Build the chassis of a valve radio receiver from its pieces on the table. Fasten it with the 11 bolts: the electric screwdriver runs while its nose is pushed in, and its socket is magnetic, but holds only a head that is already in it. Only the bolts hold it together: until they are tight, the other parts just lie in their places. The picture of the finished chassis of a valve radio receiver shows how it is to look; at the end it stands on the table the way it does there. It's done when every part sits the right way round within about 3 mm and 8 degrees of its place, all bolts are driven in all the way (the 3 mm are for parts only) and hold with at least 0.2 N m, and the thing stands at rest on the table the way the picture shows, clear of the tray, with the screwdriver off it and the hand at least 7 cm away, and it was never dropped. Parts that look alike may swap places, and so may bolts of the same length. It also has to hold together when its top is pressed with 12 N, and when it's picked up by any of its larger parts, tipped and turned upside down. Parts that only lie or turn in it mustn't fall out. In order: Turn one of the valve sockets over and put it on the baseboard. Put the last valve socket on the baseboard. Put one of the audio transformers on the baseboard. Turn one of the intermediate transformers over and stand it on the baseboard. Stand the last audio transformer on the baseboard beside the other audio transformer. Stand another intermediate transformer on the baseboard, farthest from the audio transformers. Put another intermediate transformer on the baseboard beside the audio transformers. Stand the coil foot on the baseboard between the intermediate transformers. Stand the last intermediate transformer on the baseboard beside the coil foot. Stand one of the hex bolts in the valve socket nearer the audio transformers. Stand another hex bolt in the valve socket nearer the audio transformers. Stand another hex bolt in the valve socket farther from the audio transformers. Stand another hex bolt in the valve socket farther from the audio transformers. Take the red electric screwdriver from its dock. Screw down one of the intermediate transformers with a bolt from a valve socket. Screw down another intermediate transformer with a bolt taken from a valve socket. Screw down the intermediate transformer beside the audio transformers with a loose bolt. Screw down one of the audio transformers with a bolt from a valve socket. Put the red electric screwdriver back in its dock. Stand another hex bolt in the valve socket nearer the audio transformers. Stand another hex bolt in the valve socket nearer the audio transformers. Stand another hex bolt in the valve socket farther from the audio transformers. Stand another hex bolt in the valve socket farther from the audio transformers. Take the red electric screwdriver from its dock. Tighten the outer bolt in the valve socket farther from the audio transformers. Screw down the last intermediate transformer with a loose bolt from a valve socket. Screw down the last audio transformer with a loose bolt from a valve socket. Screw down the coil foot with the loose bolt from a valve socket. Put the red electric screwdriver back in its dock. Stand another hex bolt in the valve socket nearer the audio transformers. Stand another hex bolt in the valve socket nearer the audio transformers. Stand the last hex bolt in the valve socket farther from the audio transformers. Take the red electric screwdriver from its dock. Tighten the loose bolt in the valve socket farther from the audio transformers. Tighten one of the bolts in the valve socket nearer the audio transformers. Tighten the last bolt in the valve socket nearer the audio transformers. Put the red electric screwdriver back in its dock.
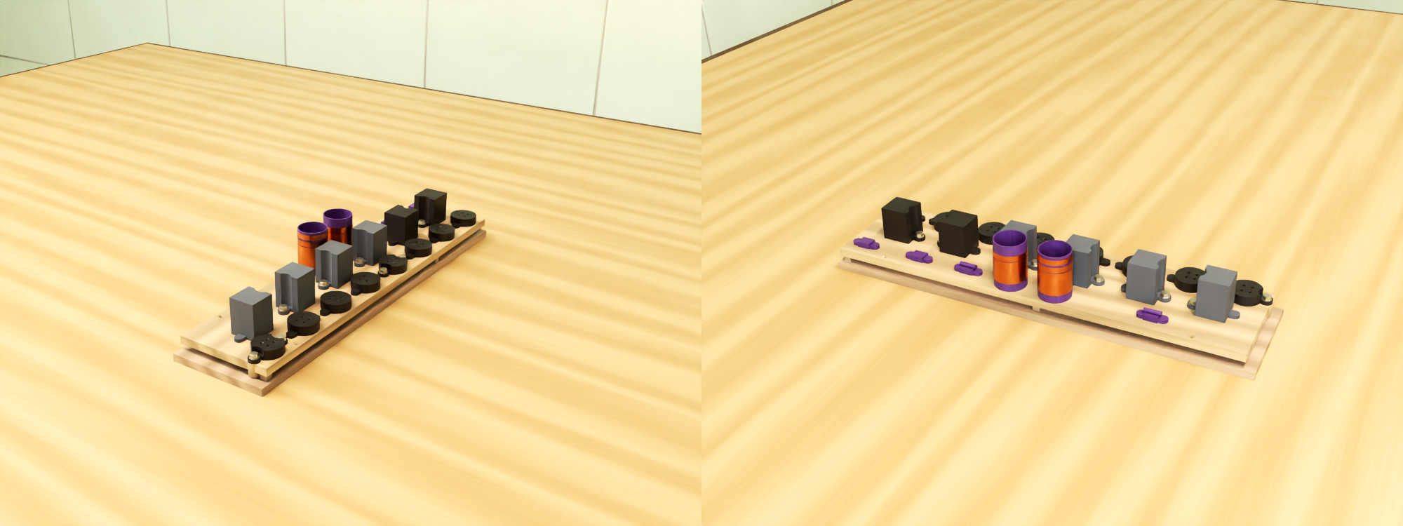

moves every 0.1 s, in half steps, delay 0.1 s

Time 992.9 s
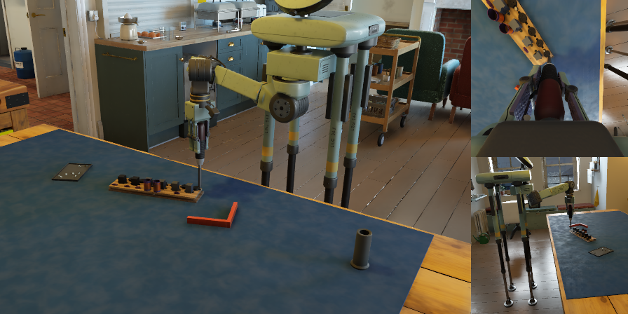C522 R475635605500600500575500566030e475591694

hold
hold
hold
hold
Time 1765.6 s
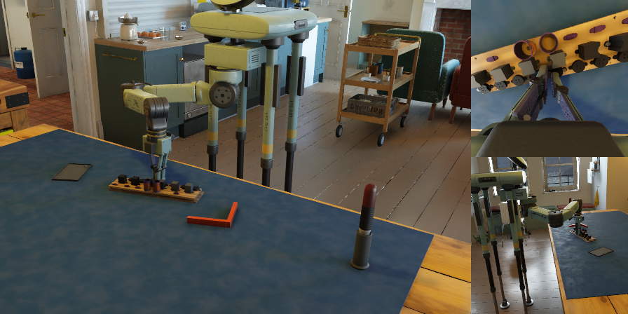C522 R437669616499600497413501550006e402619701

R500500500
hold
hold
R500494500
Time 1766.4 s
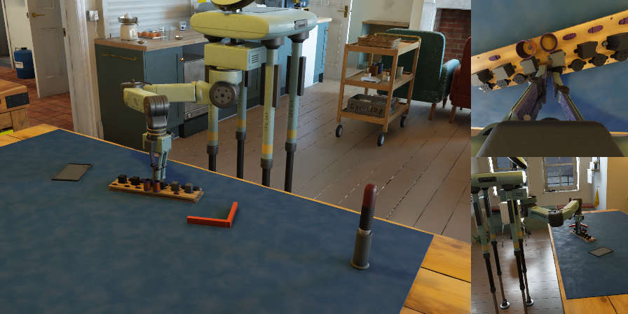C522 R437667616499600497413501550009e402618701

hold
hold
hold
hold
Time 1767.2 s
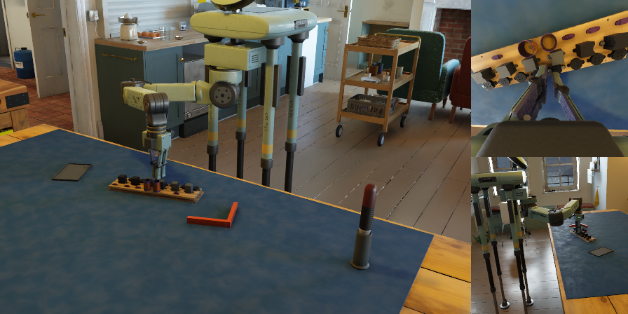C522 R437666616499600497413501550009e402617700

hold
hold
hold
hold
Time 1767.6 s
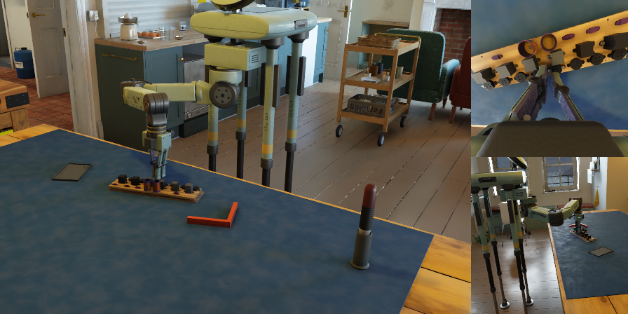C522 R437666616499600497413501550009e402617700

hold
hold
hold
hold
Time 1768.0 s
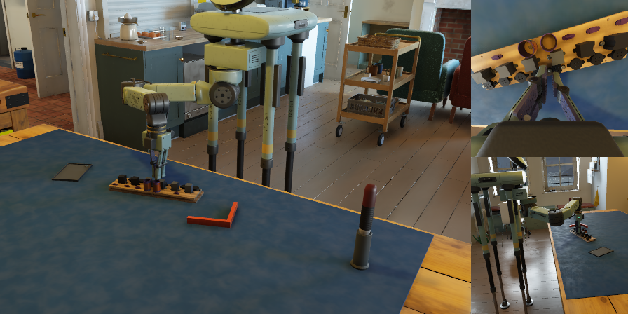C522 R437666616499600497413501550009e402617700

hold
hold
hold
hold
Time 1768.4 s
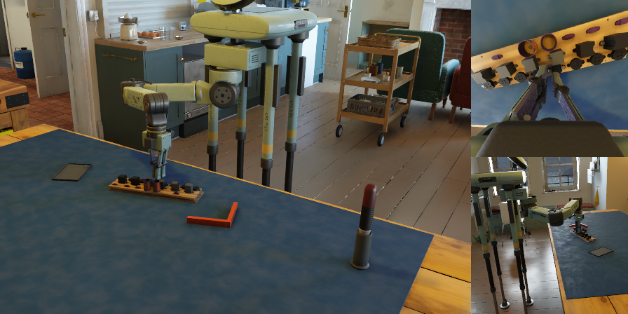C522 R437666616499600497413501550009e402617700

hold
hold
hold
hold
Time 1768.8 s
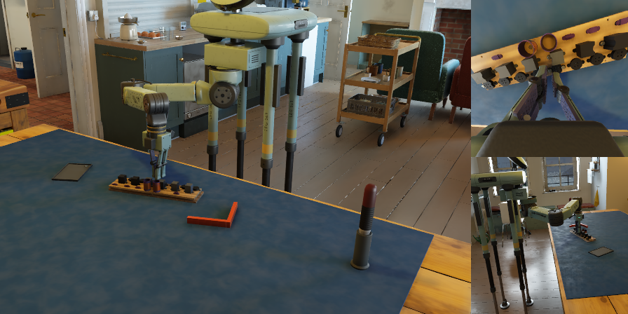C522 R437666616499600497413501550009e402617700

hold
hold
hold
hold
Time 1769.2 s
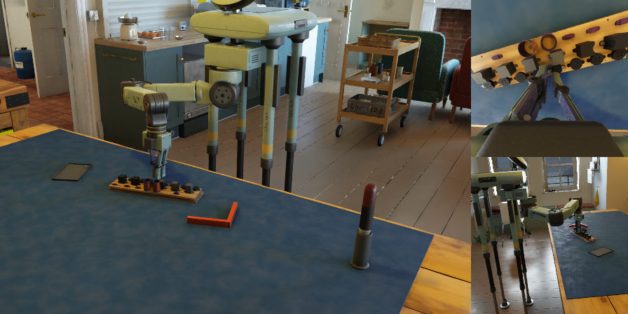C522 R437666616499600497413501550009e402617700

hold
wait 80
R498496501
R498482501
R495468504500502500539
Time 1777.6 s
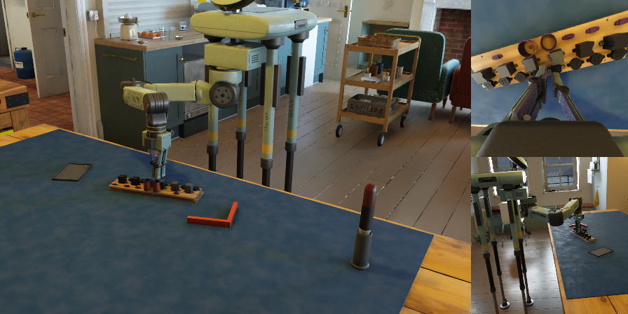C522 R437665616499600497413501550009e402617700

R482454510500512500500e500462515
R464454519500524500500e502442535
R438474531500542500500
R419496542499556498500
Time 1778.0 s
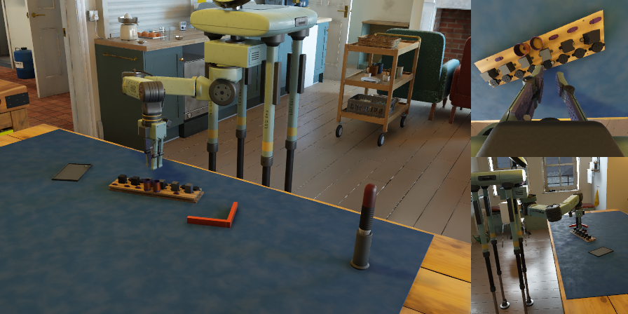C522 R431656619498600497421500561028e402609704

R415500543498558499500
R415500545498558501500
R413500543500560500500
R410500540499560498500
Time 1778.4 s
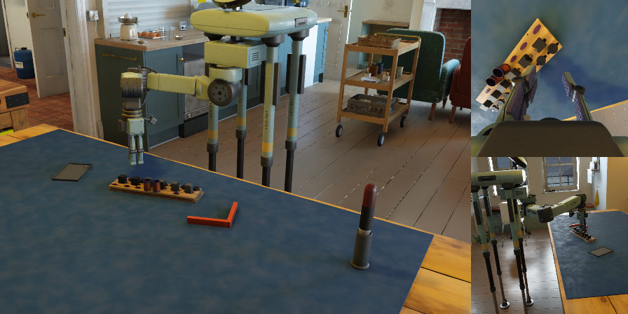C522 R412656629497600496455502590048e404608719

R412500540498560501500
R412498540498562501500
R416500538498560501500
R414502539498560501500
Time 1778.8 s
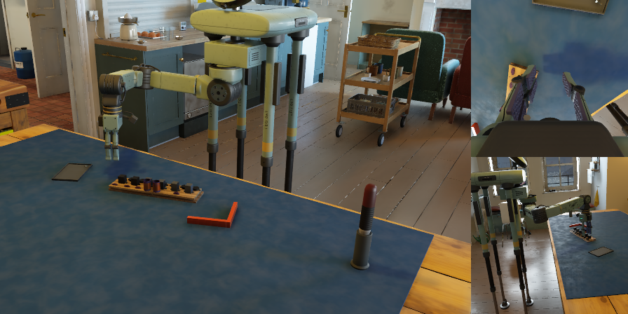C522 R393656638497600496500504600048e407607728

R410504540498560499500
R411502538498558499500
R413502537498558501500
R416500538498556501500
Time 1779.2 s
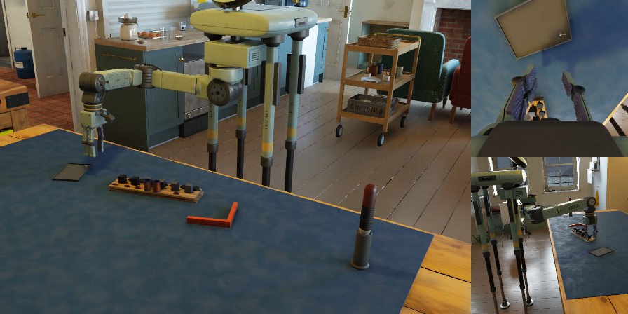C522 R373656646497600496545505589048e408607732

R430504532496546501500
R447514525498536501500
R465528517500524500500
R482538510501512502500
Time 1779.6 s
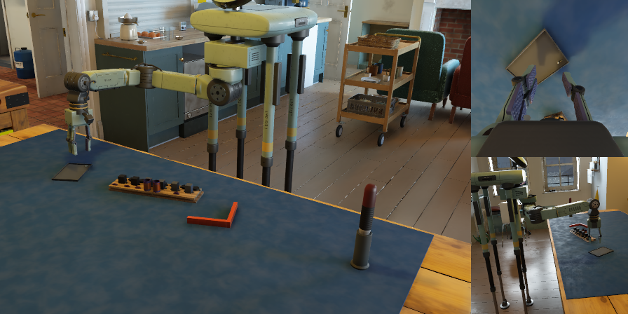C522 R359659653496600496571506570048e409607732

R494544506
R499544504
R501536502
R502526499
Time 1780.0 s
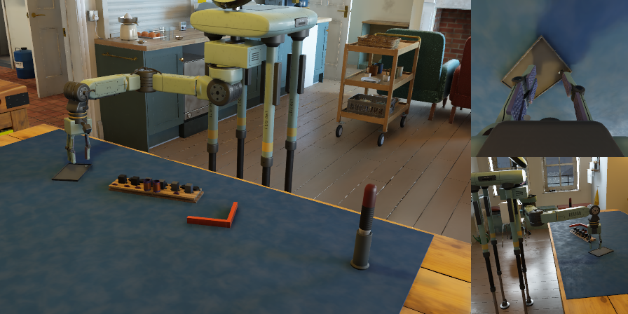C522 R358668654495600496573506568048e409611733

R502514499
hold
hold
hold
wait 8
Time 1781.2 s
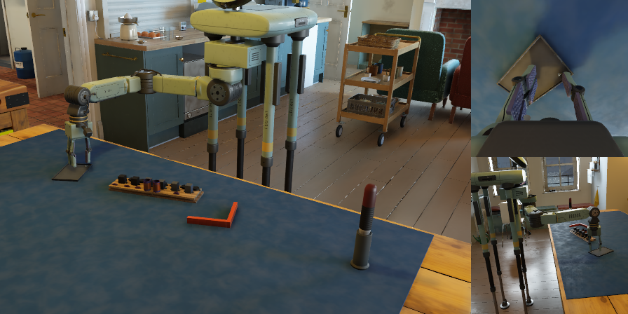C522 R358670654495600496573506568048e409613733

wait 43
R500504500
R501512498
R501514498
R501510498
hold
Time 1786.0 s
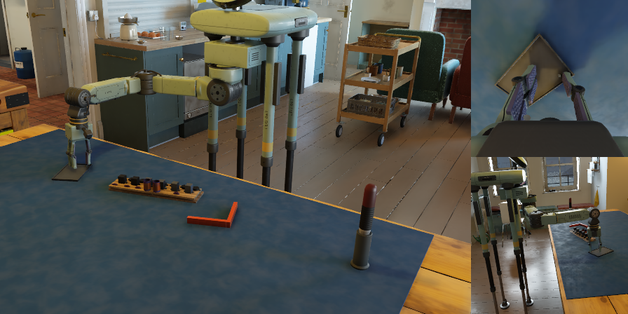C522 R358672654495600496573506568048e409614733

R500504500
R498504499
R492502494
R488498489
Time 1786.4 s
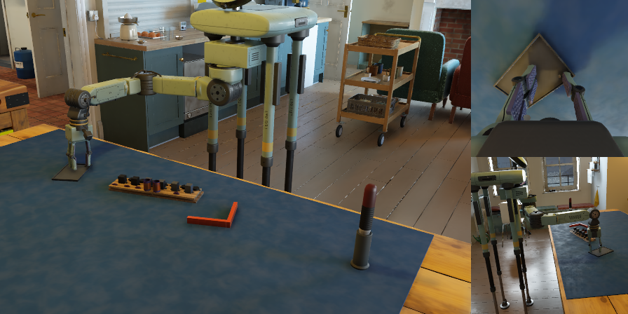C522 R358673654495600496573506568048e409615733

R488496489
R494490494
R501482502
R506482505
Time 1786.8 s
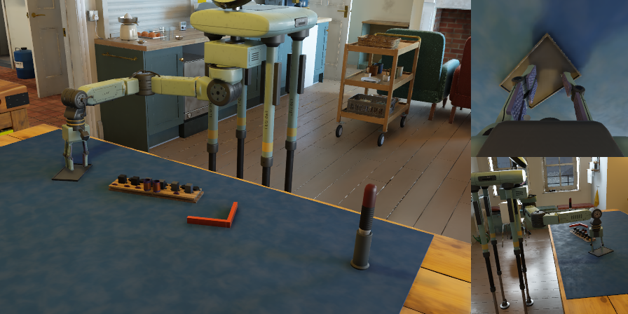C522 R356672652495600496573506568048e408614730

R503490503
hold
hold
hold
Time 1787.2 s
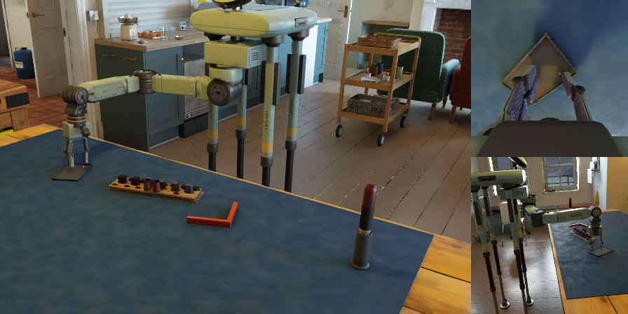C522 R357670652495600496573506568048e408613731

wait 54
R500498500500500500464
R500490500500504500500
R502482499499512498500
R502484501499530498500
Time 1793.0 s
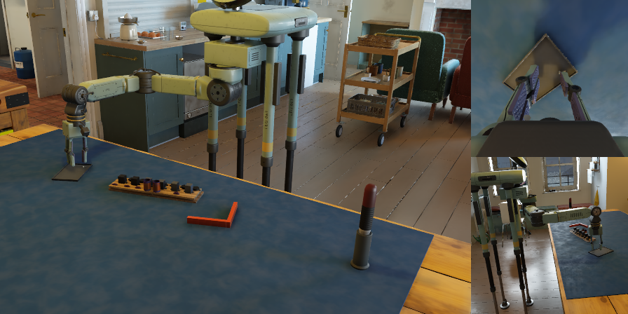C522 R357668652495600496576506565030e408612731

R503494503499552496500
R506500505498566494500
R506500505499570496500
R506500505501574496500
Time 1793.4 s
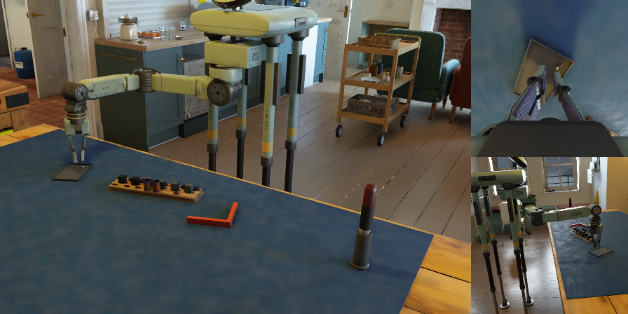C522 R358667653497600497595504531012e408611731

R506500505501574496500
R506502505501574496500
R506500505501572496500e499506498
R503504503501566498500
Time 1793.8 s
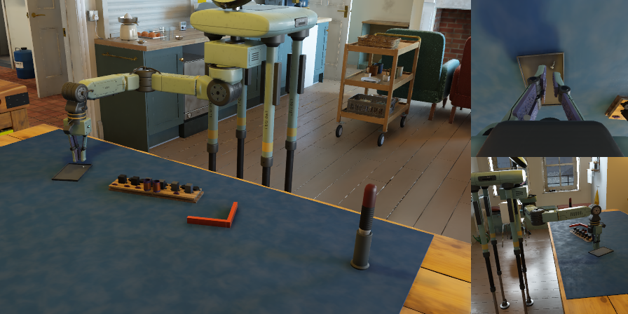C522 R359667654498600499597501477012e408610731

R503510503501556498500
R501518502501534498500
R500530500500514500500
R499524498
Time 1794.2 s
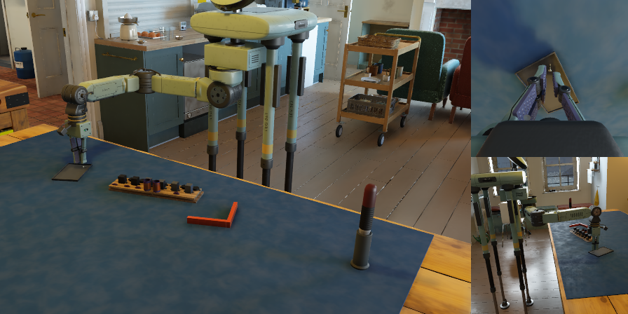C522 R359670654500600500584500446012e408612731

R500508500500500500500
hold
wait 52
R500502500
R500506500500502500500
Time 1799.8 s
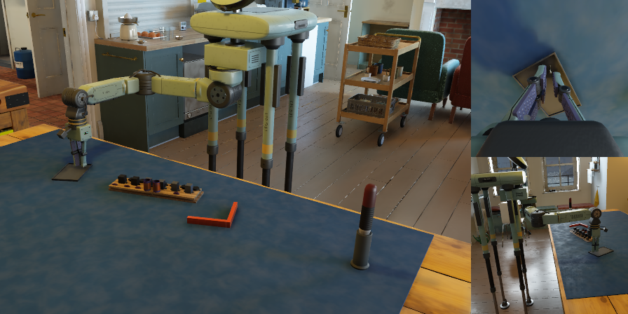C522 R359672654499600500584500445012e408614731

R500510500500504500500
R500512500500504500500
R500510500
hold
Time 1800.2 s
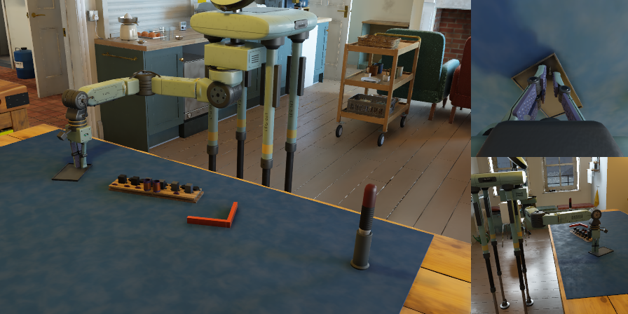C522 R359674654500600500582500443012e408614731

R500502500
R499504498
hold
R499504498
hold
R500504500500500500494
hold
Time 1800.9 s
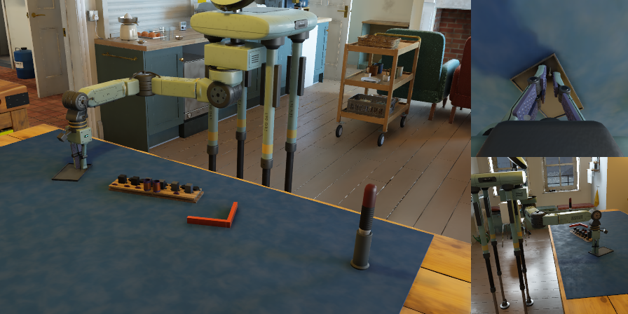C522 R359675654499600500582500443012e408615731

hold
hold
hold
hold
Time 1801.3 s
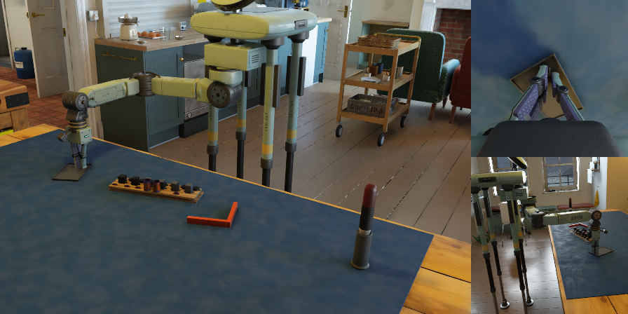C522 R359675654500600500582500443006e408615731

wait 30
R500494500
R500478500
R501450498
R503428497500502500500
R523428485500506500500
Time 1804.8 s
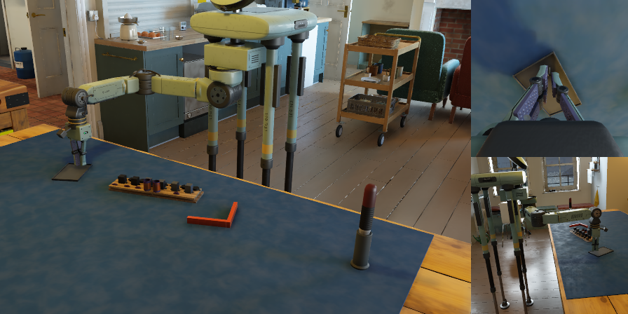C522 R359670654499600500582500443006e408612731

R550440464500512500500
R568462448500516500500
R577482439499518498500
R580494434499518498500
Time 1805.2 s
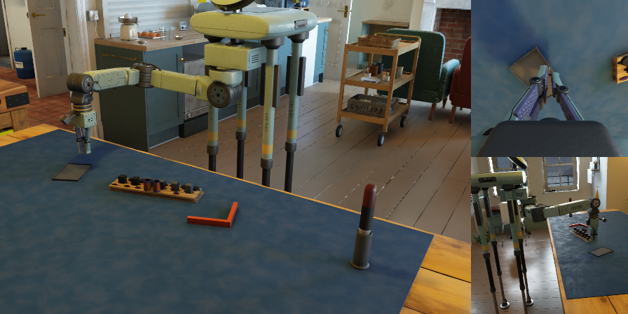C522 R369657647499600500578501437006e408605729

R582498433499520498500
R581498436500520500500
R585498436500520500500e488498455
R584500441499518498500
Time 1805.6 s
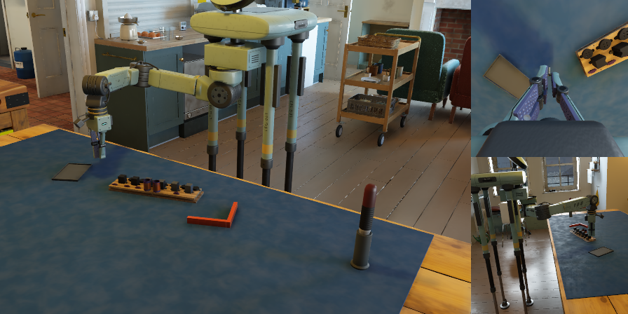C522 R389656631499600500566501425006e405603718

R581502444499518498500
R581502444499520498500
R582498441499520498500
R581498444499520498500
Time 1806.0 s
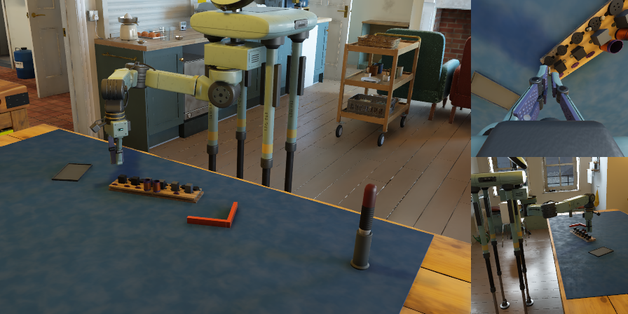C522 R405656620499600500556500417006e403602710

R585500443500520500500
R591502441500520500500
R588504440499518498500
R588502438499518498500e508500416
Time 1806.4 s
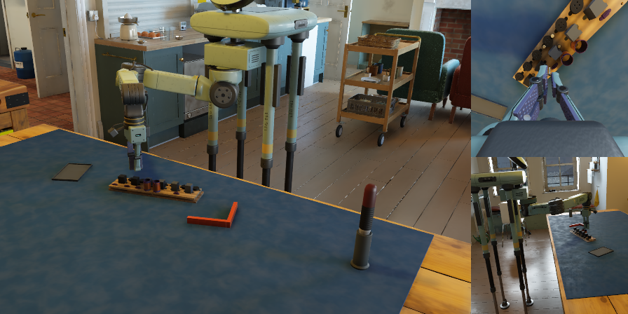C522 R423656607499600500543501410006e403599695

R582498439500520500500
R579498438498520501500
R583500435498520499500
R581502438499518498500
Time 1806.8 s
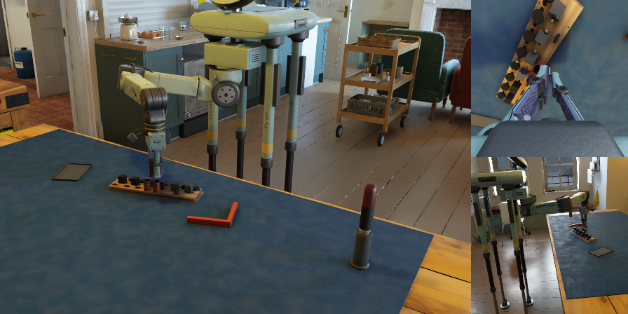C522 R442656593499600500529500404006e406597676

R580504440500518500500
R580504440498520501500
R579500436498520499500
R579498436499520498500
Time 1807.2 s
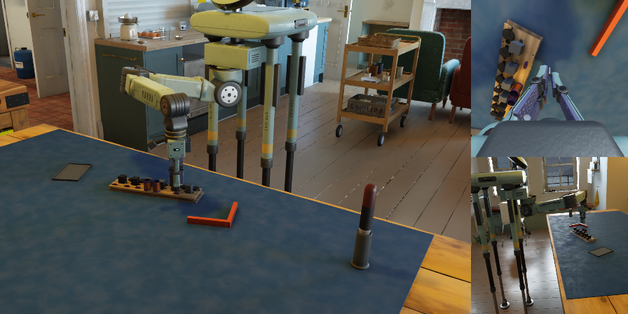C522 R460657580499600500514500401006e414596657

R579500438500520500500e554504423
R579500443498518501500
R581498444498518501500
R579500444498518501500
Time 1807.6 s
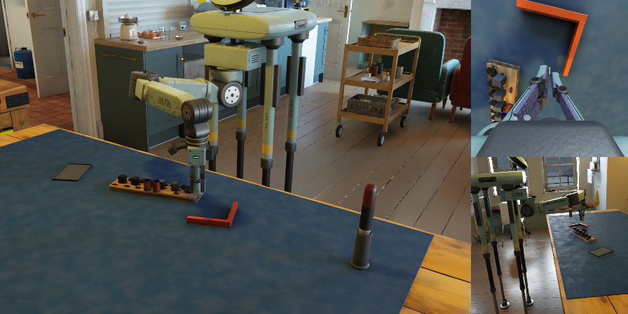C522 R477657566500600500500500400006e426596640

R578504441498518501500
R562514450498516499500
R543524464498512499500
R521536481
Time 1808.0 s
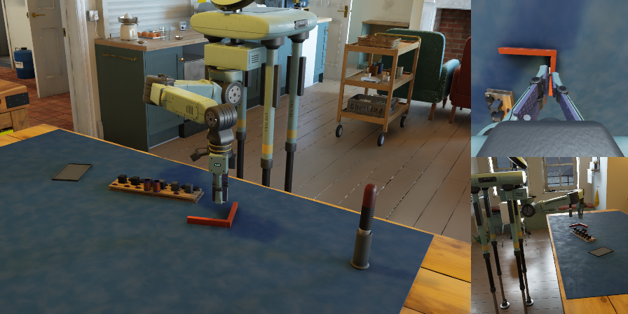C522 R494658554500600500486500401006e440597627

R508542493
R502542499
R501538502500500500500
R500526500
